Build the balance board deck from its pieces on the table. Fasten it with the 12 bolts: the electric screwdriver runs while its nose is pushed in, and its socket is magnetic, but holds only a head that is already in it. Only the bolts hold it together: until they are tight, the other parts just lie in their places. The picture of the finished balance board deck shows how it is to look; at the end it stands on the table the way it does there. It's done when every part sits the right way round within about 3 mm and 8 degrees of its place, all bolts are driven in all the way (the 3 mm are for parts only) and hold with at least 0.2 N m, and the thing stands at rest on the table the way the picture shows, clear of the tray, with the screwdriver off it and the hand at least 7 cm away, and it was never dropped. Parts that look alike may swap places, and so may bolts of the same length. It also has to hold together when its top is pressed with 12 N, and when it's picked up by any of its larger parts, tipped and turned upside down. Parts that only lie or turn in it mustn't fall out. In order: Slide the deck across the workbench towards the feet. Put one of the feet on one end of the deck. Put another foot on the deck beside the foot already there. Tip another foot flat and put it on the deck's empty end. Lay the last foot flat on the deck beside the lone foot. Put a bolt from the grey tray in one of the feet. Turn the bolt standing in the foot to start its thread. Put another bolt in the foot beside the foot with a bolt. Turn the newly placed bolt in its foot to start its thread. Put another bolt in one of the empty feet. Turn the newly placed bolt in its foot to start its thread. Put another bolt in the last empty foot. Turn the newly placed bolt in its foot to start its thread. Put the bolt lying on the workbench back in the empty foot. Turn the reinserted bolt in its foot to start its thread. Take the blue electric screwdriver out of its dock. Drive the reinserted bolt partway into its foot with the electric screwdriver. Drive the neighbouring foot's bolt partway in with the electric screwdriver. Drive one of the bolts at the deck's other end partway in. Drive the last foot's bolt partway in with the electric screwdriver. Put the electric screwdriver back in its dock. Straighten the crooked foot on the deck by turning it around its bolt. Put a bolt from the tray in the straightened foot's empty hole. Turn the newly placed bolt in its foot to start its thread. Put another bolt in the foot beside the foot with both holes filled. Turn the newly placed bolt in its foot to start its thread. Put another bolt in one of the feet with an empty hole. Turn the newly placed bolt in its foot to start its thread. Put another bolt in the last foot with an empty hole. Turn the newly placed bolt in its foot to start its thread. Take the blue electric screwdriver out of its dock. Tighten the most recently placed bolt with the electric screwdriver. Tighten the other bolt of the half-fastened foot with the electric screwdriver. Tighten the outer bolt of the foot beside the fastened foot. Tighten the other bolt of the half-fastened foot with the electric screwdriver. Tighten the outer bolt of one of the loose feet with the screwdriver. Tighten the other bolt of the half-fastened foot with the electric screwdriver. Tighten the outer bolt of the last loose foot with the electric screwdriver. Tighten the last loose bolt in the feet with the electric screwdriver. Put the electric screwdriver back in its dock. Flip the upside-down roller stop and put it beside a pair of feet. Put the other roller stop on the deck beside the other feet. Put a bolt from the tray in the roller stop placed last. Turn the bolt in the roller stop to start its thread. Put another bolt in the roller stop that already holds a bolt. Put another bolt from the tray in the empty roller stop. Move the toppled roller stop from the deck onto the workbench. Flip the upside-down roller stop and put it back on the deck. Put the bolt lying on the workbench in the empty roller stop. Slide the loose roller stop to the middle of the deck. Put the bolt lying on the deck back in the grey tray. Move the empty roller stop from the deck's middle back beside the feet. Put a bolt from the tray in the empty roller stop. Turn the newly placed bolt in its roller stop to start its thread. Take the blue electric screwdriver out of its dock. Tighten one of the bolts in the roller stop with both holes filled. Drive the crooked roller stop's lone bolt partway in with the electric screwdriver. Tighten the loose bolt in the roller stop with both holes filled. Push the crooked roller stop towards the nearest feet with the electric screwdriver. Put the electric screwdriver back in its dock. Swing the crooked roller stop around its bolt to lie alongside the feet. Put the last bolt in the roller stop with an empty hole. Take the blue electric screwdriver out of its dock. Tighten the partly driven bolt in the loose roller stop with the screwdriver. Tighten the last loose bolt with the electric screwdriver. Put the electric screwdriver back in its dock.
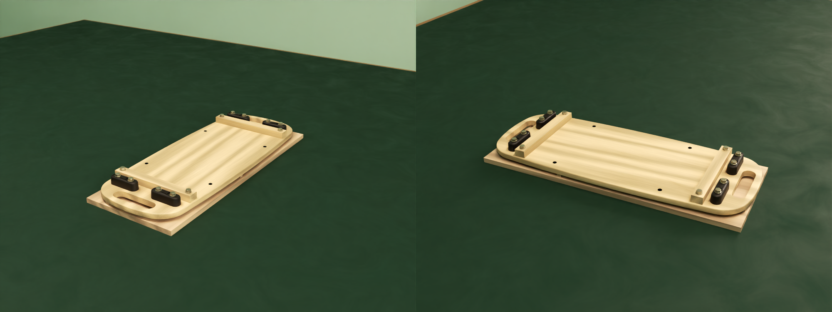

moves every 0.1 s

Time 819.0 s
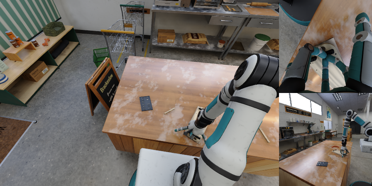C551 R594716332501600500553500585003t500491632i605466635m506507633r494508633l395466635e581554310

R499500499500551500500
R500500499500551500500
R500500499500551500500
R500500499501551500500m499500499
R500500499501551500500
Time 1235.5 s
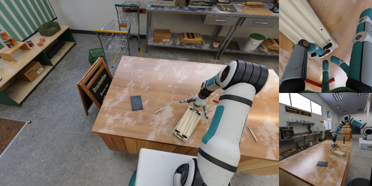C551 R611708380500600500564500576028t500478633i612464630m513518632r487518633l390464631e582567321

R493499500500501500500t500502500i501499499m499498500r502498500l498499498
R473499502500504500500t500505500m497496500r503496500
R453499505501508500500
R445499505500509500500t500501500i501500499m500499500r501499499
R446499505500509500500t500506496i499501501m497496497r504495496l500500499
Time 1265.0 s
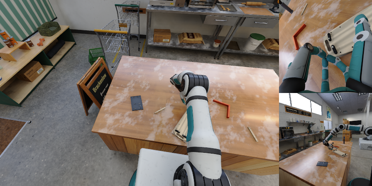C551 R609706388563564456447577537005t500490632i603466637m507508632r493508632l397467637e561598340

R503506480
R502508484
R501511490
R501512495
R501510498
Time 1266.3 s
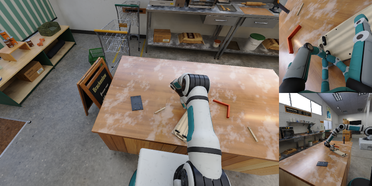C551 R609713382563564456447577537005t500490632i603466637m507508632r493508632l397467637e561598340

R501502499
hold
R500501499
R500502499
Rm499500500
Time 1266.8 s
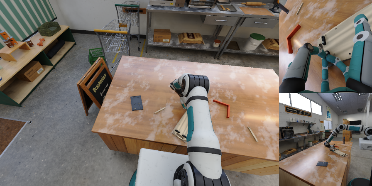C551 R609714382563564456447577537005t500489632i603466637m507507632r493508632l397467637e561599340

Rr502500500
hold
hold
hold
R500498499
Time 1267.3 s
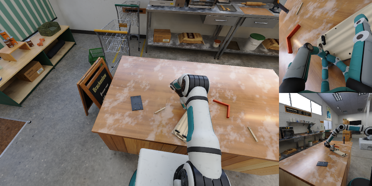C551 R609714382563564456447577537005t500489632i603466637m507507632r493508632l397467637e561599340

R496490499m498500499
R490481500
R478477503501499503500t500501500
R466479506502498507500
R456487507504497512500
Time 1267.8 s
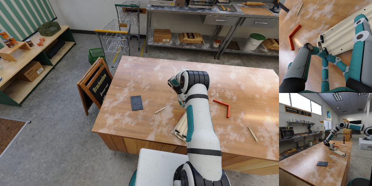C551 R600706384561568458443573537005t500490632i603466637m507508632r493508632l397467637e557590339

R451495507506495517500r502499499
R449498508507494520500
R450498509508493520500
R450499510508493520500
R450499510508493520500
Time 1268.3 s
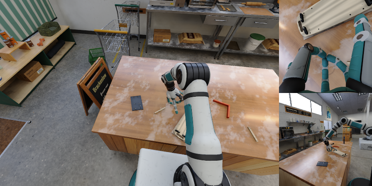C551 R572705389538589474419545536005t500490632i603466637m507508633r493508633l397467637e549577334

R450499510508491518500
R450499510507490517500
R449499510506489515500
R449498510504487512500
R449498509503485509500
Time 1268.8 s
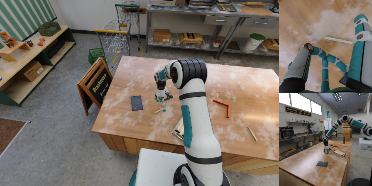C551 R546705395517598489405519524005t500490632i603466637m507508633r493508633l397467637e542571330

R450499509503485508500
R450499507503484508500
R450498507503484507500
R449498507503485507500
R450501508503486506500
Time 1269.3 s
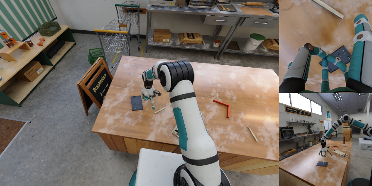C551 R518705400506600497400506496005t500490632i603466637m507508633r493508633l397467637e531573329

R457508507502489505500
R465516505502493503500
R473522505501497502500
R479525504
R485523502
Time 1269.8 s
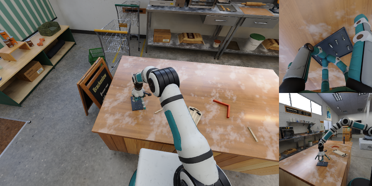C551 R497714404500600500402500482005t500490632i603466637m507508633r493508633l397467637e523584332

R490519501
R495514500
R498510499
hold
R501500499
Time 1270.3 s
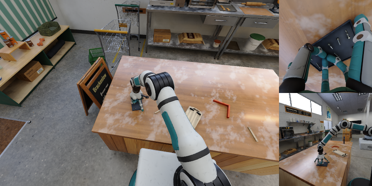C551 R493722404500600500402500482004t500490632i603466637m507508632r493508633l397467637e521591333

hold
hold
hold
hold
Rt500498500i503499498m499501499r500502499l498499498
Rt500493501i506498495m502506500r497506500l494498495
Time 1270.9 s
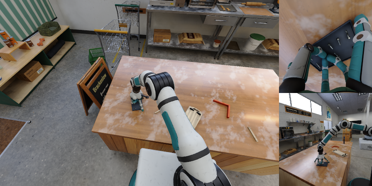C551 R494722405500600500402500482004t500491632i603466637m507508632r493508632l397467637e521591333

Rt500490501i509497493m505508500r495508500l491497493
Rt500491501m505508501r495508501
Rt500495500r497505501
hold
hold
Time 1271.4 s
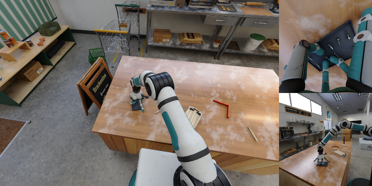C551 R494722405500600500402500482025t500480633i613463629m512517633r488517633l387463629e521591333

hold
R500496499
R500492499
R500490500
R500491500
hold
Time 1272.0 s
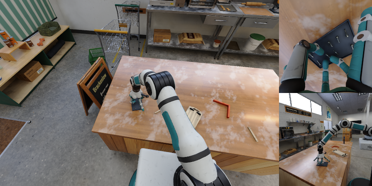C551 R493719405500600500402500482025t500480633i613463629m512517633r488517633l387463629e521589333

R501497499
hold
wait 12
Rt500501500m499499500r500499500
R500494501t500504500m498497500r502497500
R499487503t500504498m498497498r502497498l501500501
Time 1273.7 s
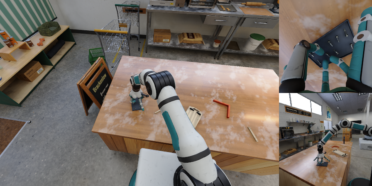C551 R493718405500600500402500482023t500481633i613463629m512516633r488516633l387463629e521588333

R499487503501499500500t500510493i497501503m494492493r506492493l503501503
R500493501t500515488i494502505m491487489r509487489l506502505
R501498500500500500500t500512491i493502506m492490492r507490492l507502506
Rt500493506i497501502m503504505r497504505l503501503
Ri505498495m503507507l495498495
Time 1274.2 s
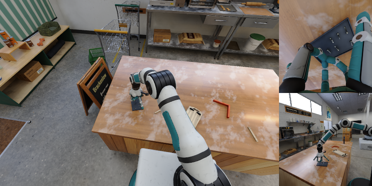C551 R493715406500600500402500481001t500493625i607465635m506506627r493507627l393465635e521587332

hold
Rr499503502l496499496
hold
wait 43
R500500498
R499506495500497500500
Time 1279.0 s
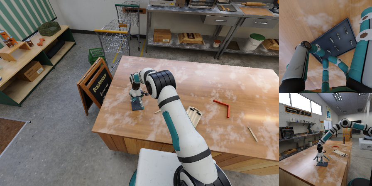C551 R493715406500600500402500481016t500483632i612463629m509513633r491513632l392465633e521587332

R498512492500495500500
R498513494500496500500
R500510497500498500500
R501508498
R501506498
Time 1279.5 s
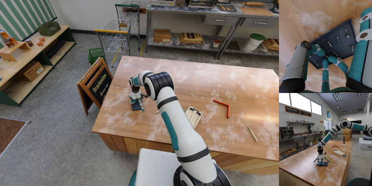C551 R492721404500600500403500476016t500483632i612463629m509513633r491513632l392465633e520590333

R501503499
R501500499
hold
Rm501501500
hold
Rt500501500m500499500r501499500l496498496
Rt500504500m497496500r503496500
Rt500505500
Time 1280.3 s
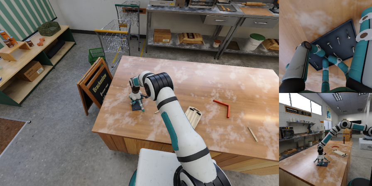C551 R492722404500600500403500476012t500485632i612463629m508511632r492511632l391464632e520591333

Rm497496500r503496500
Rt500501500m500499500r500499500
R501496499t500502498i498501503m499499498r501498498l499500499
R500493499i496502504m499499498l502501502
R500491499t500502499i494502505m498498499r502498499l503501503
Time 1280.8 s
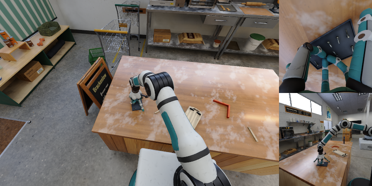C551 R492721404500600500403500476006t500489631i611464631m507509632r493509632l392464633e520590333

R500491499i494502505l503501502
R501493500i494502505l502501502
Ri494502505r502499499l502501502
Ri494502504m498499498l504502503
Ri495502503l502501501
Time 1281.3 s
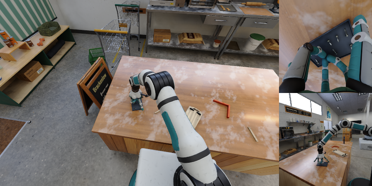C551 R492719404500600500403500476005t500489631i602467638m507508632r493508632l395466636e520589333

hold
Rt500501500i497501502
R502496498
R505486498i500500501m498499499l495498496
R510476498i501499499l494498496
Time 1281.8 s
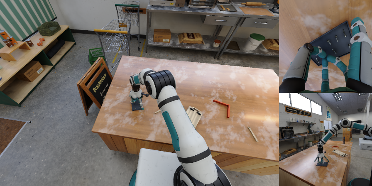C551 R493717404500600500403500476005t500490631i598468641m507508632r493508632l401468640e521587332

R518469497i502499498m498500499l494498495
R528470496500503499500i502499498l494498496
R538479496499507497500i503499498
R545490496497511495500l501500500
R550497495497514494500t500499500i502500499r502500499
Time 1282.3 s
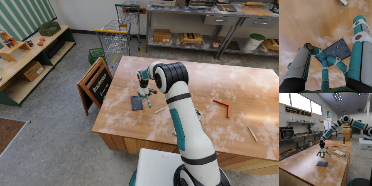C551 R512705402505600498401504488005t500490631i602467638m507508632r493508632l396466636e529575330

R552499493497515493500i501500499
R552498493498516493500i501500499m497500499
R551498493498515493500t500501500m498499500
R552499493498515492500
R552500493498514490500r501500499
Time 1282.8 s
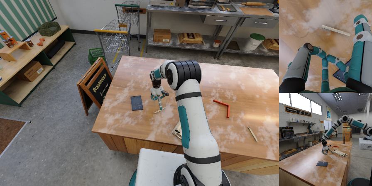C551 R537705399515599492402516514005t500490632i603467637m507508632r493508632l397466637e539573331

R552500492497512488500
R553500491496511486500i501500500m499500499
R553500492494509483500
R552501493493508481500
R551501494493507480500
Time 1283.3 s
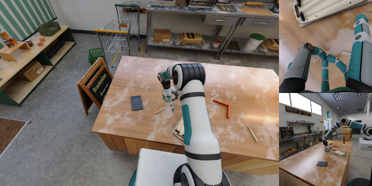C551 R569705395541588476417546530005t500490632i604467637m507508632r493508632l397466637e547579334

R551501495494507479500
R551501495494506479500
R551501494495505480500
R550502494496504483500
R546502494497503487500
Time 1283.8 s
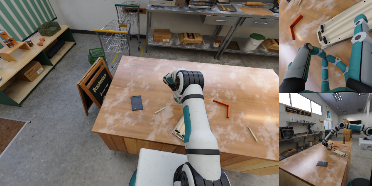C551 R597706392564568463440573532005t500490632i604467637m507508632r493508632l397466637e553593339

R538501495498502492500
R529500496
R519500497
R511500497
R505500498
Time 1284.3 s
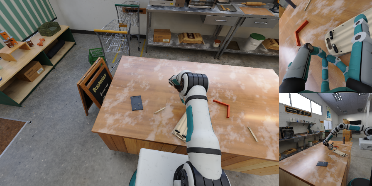C551 R608706390566564462444577532005t500490632i604467637m507508632r493508632l397466637e559596340

hold
hold
R500499499
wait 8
R501500493
R502502483
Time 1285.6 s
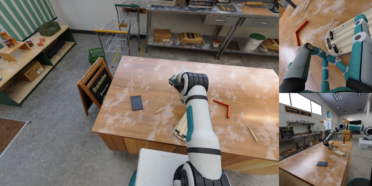C551 R608706389567564462444577532005t500490632i604467637m507508632r493508632l397466637e559596340

R503504478
R502506481
R501509488
R500511495
R501509498
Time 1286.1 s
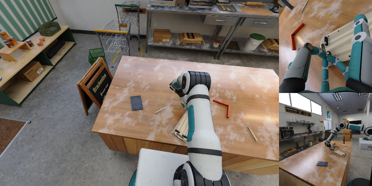C551 R609711382567564462444577532005t500490632i604467637m507508632r493508632l397466637e560594339

R501504499
hold
hold
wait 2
R500500499
hold
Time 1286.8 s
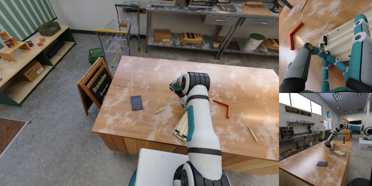C551 R609712382567564462444577532005t500490632i604467637m507508632r493508632l397466637e560595339

R500501499
R501501499
R501501499
R501501499
R500501498
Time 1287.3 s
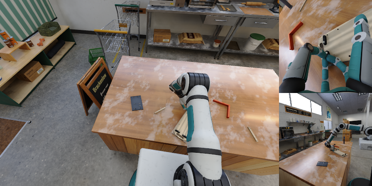C551 R609713382567564462444577532005t500490632i604467637m507508632r493508632l397466637e560595340

R500501498
hold
R501500500
hold
R501499499501500500500
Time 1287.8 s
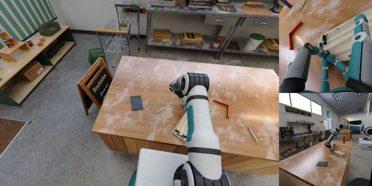C551 R609714382567564462444577532005t500490632i604467637m507508632r493508632l397466637e560596340

hold
hold
hold
Rt500499500i501499499l499500499
R500500499t500498500i504498496m500501500r501501500l495499497
Rt500497501i508497493m501502501r500502501l492497494
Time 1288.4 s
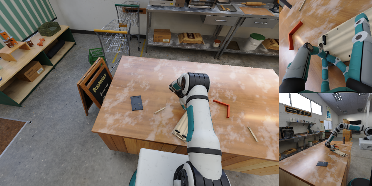C551 R609714382567564462444577533006t500489632i605466635m507508632r493509632l394466635e560595340

Ri508497493m501503501l492497493
R500499499i506498495r499502501
Rr499502500
R499499500m501503501r500501500
Rm501504501
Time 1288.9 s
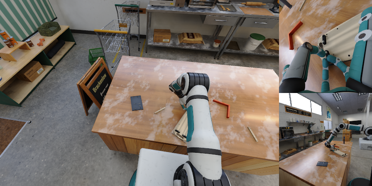C551 R609714382567564462444576533010t500487632i613463629m508510632r492511633l388463629e560595340

R499500500
hold
Rt500498500m502505502r499501500
Rm502506502
hold
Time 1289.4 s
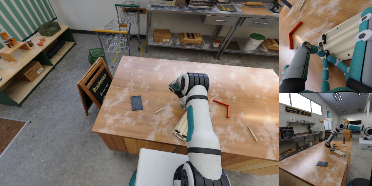C551 R608714382567565463444576533012t500486633i613463629m508510631r492512633l388463629e560596340

R500499499m502506502
Rt500498500m503507503r499502500
R500499499m503507503
R500498499t500497500m504508502r498502500
R501497498
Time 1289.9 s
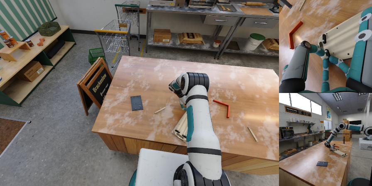C551 R608713383566565462444576533020t500483633i613463629m511517633r490514633l388463629e559595340

R501496498t500497500m504506501r498502500
R502495498
R502494498m501499500r499502500
R501493498m499496499
R500490499m498495499
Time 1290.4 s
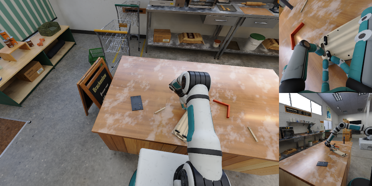C551 R608711382567564463444576533026t500480633i613463629m514520633r489516633l388463629e560593339

R500486499
R501487499
R501493499
hold
hold
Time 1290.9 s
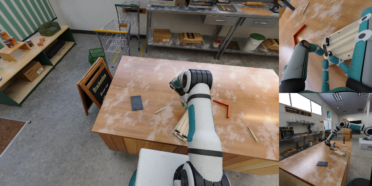C551 R608706382567564462444576533023t500480633i613463629m512516633r489516633l388463629e559590338

hold
hold
Rm499499500r500499500
R501498499503498508500t500501500
R500497500507496519500t500506496i498501502m497495496r503495496l501501502
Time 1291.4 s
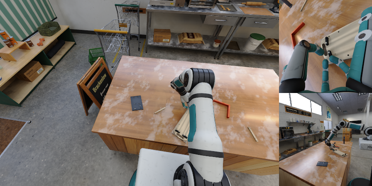C551 R608706382562571466438571533022t500481632i613463629m511515633r489515633l388463629e560587337

R501496501509495525500t500513491i494502505m493490492r507490492l503501503
R501497502510495526500t500517486i494502505m490486487r511486487l506502505
R501497502510494526500t500512491i494502505m492490491r508489491l506502505
R500497501511493526500t500491508i504499496m503506506r497506506l497499497
R500497502510489524500
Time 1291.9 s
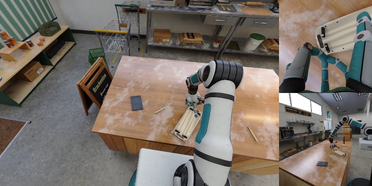C551 R607706384524596486410528533005t500490627i608465633m507508628r493507628l391464632e571571328

R500497503508484521500i506498495
R498499504507483517500
R497503505506485513500
R497505504504488509500
R498504502502492505500
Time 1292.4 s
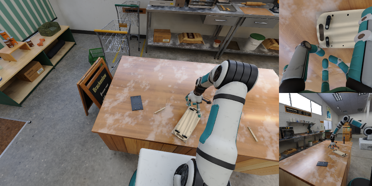C551 R605707387502600500400502509017t500483632i613463629m510514633r490513632l388463629e578569324

R499501501501496503500
hold
hold
hold
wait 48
R500500499500499500500t500501500m499499500r501500500
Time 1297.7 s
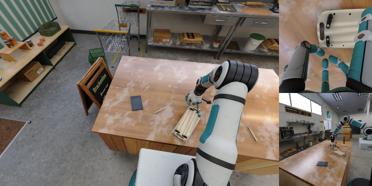C551 R605707388500600500400500506017t500483632i613463629m510514633r490513632l388463629e579569324

R501502496499483499500
R503506493497464497500
R504508491495454497500
R504508491494452497500
R503508493495464498500
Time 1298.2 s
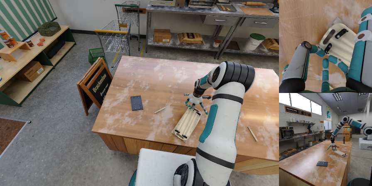C551 R607711384506600495419502441015t500484632i613463629m509513633r491513632l388463629e578571325

R502509496497480499500
R501506498499492499500
hold
hold
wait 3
R500500500
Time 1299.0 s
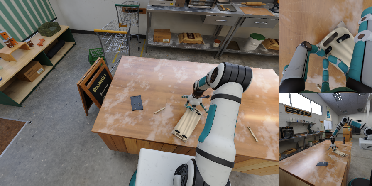C551 R607714384508599494426502432015t500484632i613463629m509513633r491513632l388463629e578573326

R500502500
R500504499
R499504499
R499502499
hold
